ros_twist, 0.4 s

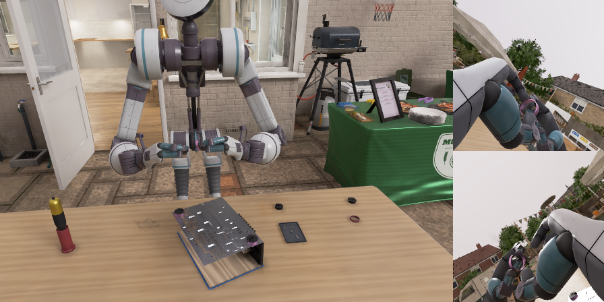R 527 -35 353, 0 100 0, 87 0 49, 28, tips 24 24 133, 25 92 135, 9 55 93. L 523 -2 361, -1 -100 0, -87 1 -50, 16, tips 25 -32 133, 26 -82 136, 9 -55 79. Base. Camera 1485 -25 782, -90 12 -42, 13 99 -1

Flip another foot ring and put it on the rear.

right_twist: {linear: {x: -0.003, y: 0.020, z: 0.010}, angular: {x: 0.15, y: -0.02, z: 0.00}}
right_gripper: {position: 0.029}
right_thumb: {thumb_x: 0.000, thumb_y: 0.000, thumb_z: 0.000}
right_index: {index_x: 0.000, index_y: 0.000, index_z: 0.000}
right_middle: {middle_x: 0.000, middle_y: 0.000, middle_z: 0.000}
left_twist: {linear: {x: 0.000, y: 0.000, z: 0.000}, angular: {x: 0.00, y: 0.00, z: 0.00}}
left_gripper: {position: 0.001}
left_thumb: {thumb_x: 0.000, thumb_y: 0.000, thumb_z: 0.000}
left_index: {index_x: 0.000, index_y: 0.000, index_z: 0.000}
left_middle: {middle_x: 0.000, middle_y: 0.000, middle_z: 0.000}
cmd_vel: {linear: {x: 0.000, y: 0.000}, angular: {z: 0.000}}
